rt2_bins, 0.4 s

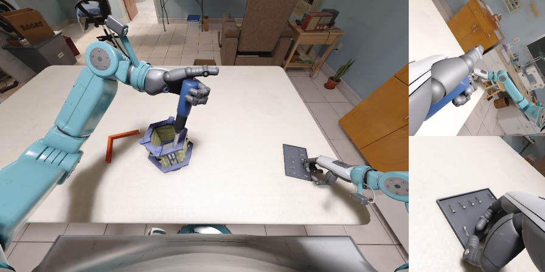R 344 -402 9, -4 15 -99, 97 23 0, 4, tips 18 33 107, 18 61 108, 7 44 74. L 379 3 334, -78 -62 -6, -59 71 39, 0, tips 66 -94 79, 21 -45 80, 5 -41 77. Base. Head 0 55. Camera 167 0 526, 57 0 -82, 0 -100 0

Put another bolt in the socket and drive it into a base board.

0 128 128 128 128 128 128 244 128 128 128 128 128 128 128 128 128 128 128 139 123 124 128 255 128 128 128 128 128 128 128 128 128 128 128 128 128 128
